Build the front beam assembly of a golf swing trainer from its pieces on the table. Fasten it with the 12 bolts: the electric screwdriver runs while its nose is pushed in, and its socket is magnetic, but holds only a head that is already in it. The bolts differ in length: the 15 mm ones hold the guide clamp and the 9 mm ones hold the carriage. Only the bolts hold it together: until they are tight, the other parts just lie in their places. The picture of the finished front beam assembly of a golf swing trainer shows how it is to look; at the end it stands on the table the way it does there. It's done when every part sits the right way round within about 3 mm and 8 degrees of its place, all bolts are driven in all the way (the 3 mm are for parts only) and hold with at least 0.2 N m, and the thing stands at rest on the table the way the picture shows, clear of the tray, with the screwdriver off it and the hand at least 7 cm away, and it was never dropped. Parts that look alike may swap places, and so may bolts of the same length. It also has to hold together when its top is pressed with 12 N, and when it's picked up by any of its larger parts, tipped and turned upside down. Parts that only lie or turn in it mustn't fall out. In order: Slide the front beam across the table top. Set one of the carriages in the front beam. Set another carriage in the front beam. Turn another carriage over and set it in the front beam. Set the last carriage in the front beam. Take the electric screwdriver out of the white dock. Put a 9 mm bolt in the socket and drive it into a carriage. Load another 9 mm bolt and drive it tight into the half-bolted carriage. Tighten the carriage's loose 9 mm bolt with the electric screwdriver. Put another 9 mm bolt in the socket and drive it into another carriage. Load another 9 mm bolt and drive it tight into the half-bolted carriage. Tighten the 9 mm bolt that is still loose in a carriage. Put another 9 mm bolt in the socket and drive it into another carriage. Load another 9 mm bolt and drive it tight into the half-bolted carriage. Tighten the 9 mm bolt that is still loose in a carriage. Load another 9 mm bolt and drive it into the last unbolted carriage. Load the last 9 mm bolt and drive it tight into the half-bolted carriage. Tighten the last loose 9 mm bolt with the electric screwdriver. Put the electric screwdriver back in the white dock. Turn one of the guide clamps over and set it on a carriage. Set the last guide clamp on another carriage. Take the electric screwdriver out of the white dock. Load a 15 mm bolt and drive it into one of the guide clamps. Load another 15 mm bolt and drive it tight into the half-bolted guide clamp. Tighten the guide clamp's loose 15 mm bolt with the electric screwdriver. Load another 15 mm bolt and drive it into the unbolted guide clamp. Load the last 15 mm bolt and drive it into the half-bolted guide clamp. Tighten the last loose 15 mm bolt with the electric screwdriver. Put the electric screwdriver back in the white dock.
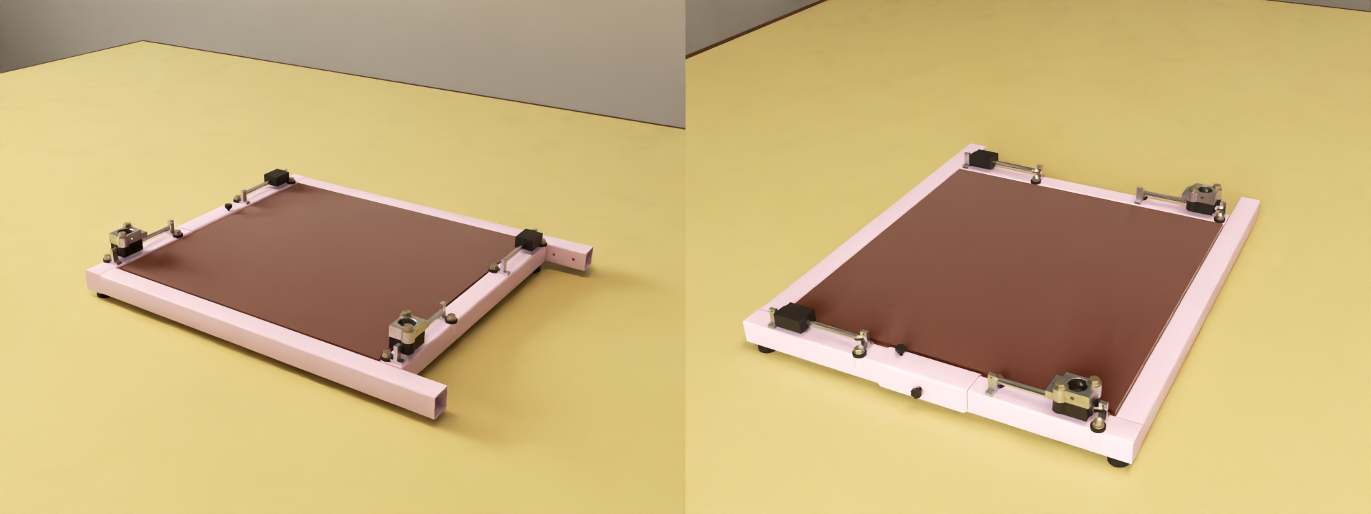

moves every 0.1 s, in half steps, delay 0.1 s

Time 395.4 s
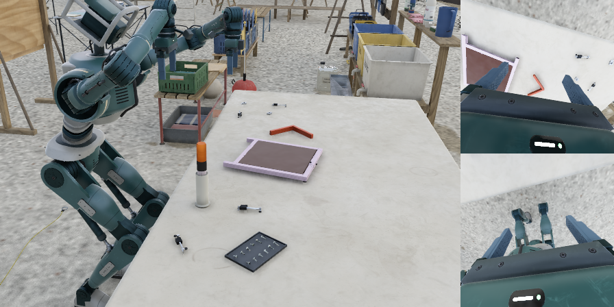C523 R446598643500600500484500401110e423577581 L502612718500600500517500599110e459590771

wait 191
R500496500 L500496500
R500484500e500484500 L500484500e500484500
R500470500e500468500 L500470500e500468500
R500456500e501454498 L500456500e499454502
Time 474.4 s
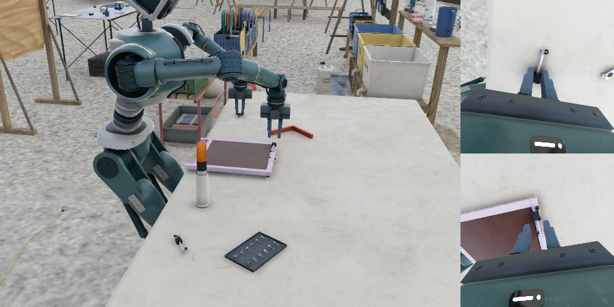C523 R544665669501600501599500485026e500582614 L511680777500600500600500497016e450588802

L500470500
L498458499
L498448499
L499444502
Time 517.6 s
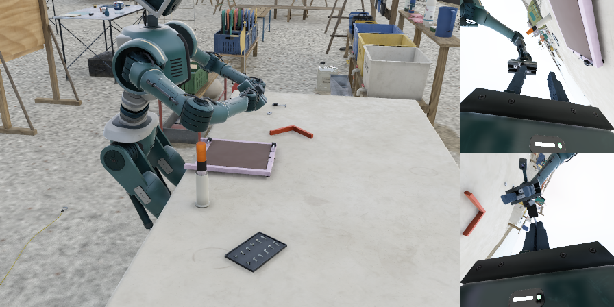C523 R525623690516508598437424517003e477607572 L522641702484500401570570489044e473623802

Re511472501
Re510472503
hold
hold
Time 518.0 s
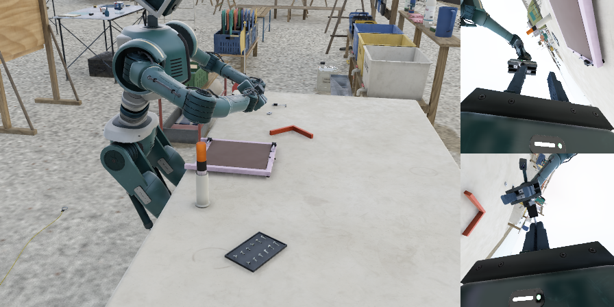C523 R524623690516508598437424517003e479602573 L522641702484500401570570489044e473623802

hold
hold
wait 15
R503494504 L501494503
R503486511501500498500 L501484510
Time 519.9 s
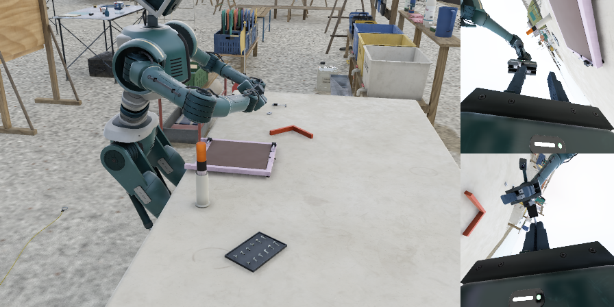C523 R525622691516508598437424517003e479602573 L522641703484500401570570489044e473623803

R504470522502500496500 L504466518
R505454537504500497500 L507446524
R509440550505500496500 L508430532
R512432559504500493500 L510422537
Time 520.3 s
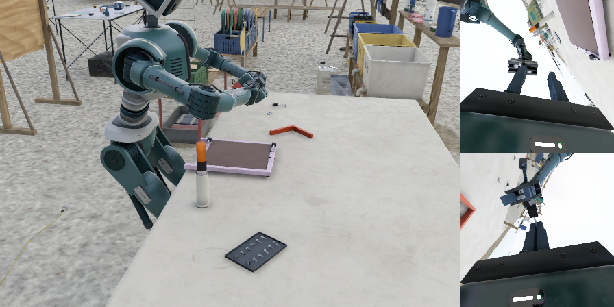C523 R526611700516505599435426514003e484599577 L523628709484500401570570489044e472616806

R510426562504500493500 L508418541
R510422562505500496500 L506414544
R510426558505500496500 L506412544
R508436552505500496500 L507414542
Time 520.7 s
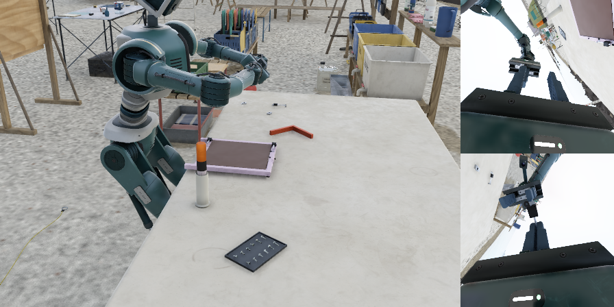C523 R528597711515502599432428512003e492592587 L524612717484500401570570489044e470605811

R508450541505502496500 L507420538
R505466528502502496500 L508426536
R504480514 L507442529
L503462520
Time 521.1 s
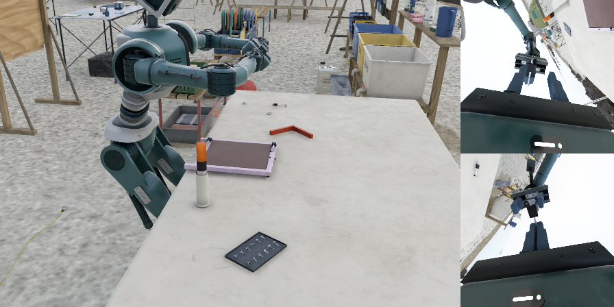C523 R529589718516500599430429511003e495588593 L526596724484500401570570489044e468598813

L501482512
hold
L502498501
hold
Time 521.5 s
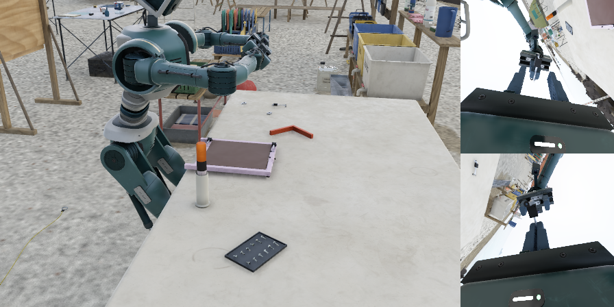C523 R529589718516500599430429511003e495588593 L526594726484500401570570489044e467597813

hold
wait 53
L499502497
L499502493
L499502486
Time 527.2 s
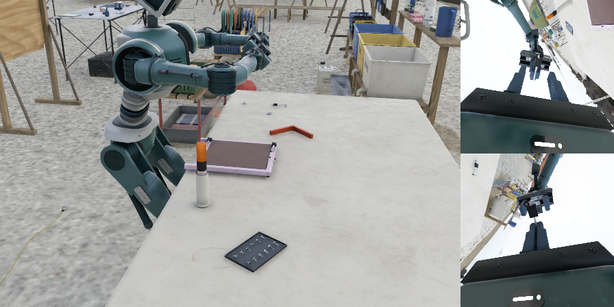C523 R529589718516500599430429512003e495588593 L526594725484500401570570489044e468598813

L498500478
L496500473
L494500469
L496500470
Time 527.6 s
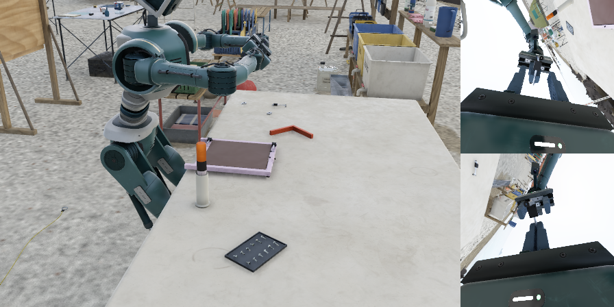C523 R529589718516500599430429512003e495588593 L525594720484500401570570489044e469600812

L495498475
L498498483
L499500490
hold
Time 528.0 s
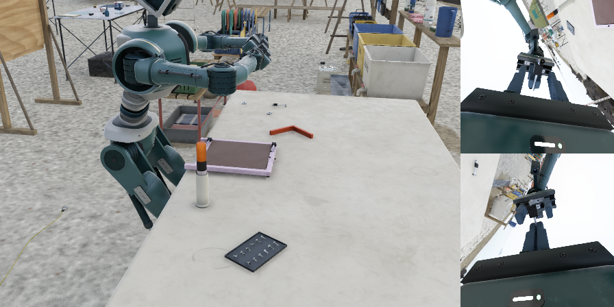C523 R529589718516500599430429512003e495588593 L525594716484500401570570489044e471601811

L498500499
L500500500500502500460
L500500500500502500460
L500500500500500500460
